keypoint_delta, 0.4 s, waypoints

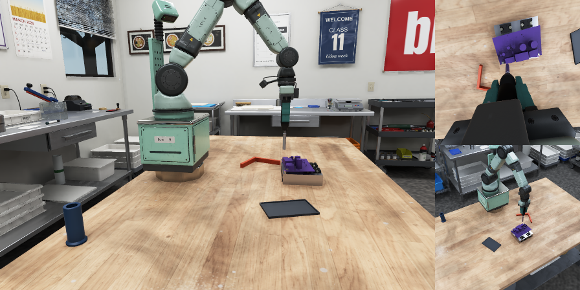R 260 146 1107, 0 100 0, -16 0 -99, 33. Camera 372, 0 22 98, 100 2 0

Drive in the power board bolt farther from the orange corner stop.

R491494415495501467506500533
